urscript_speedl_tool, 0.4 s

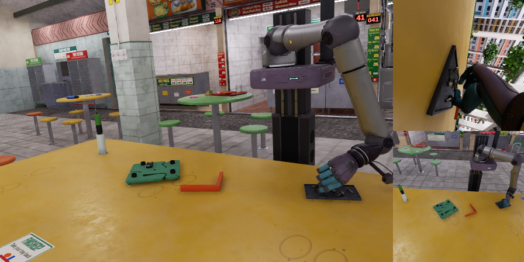R 334 408 876, -74 57 35, -47 -8 -88, 6, tips 18 32 106, 18 63 108, 6 43 74, -10 40 66, -21 40 59. Base. Camera 421, -2 22 98, 100 8 0

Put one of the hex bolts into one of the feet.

speedl(in_tool([0.002, -0.001, 0.002, 0.00, 0.00, 0.00]), a=5)
rq_move(238)
set_thumb([0.000, 0.000, 0.000])
set_index([0.000, 0.000, 0.000])
set_middle([0.000, 0.000, 0.000])
set_ring([0.000, 0.000, 0.000])
set_little([0.000, 0.000, 0.000])
set_base([0.000, 0.000, 0.000])
